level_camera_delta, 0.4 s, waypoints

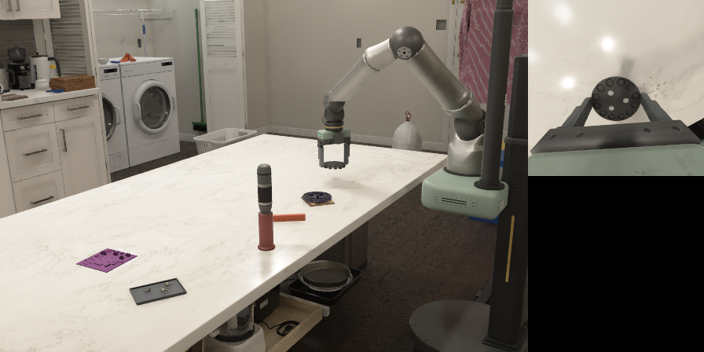R 240 526 1983, 0 100 0, 94 0 34, 89. Base. Camera 604, -1 28 96, 100 3 0

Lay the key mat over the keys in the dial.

R441507354500473500490
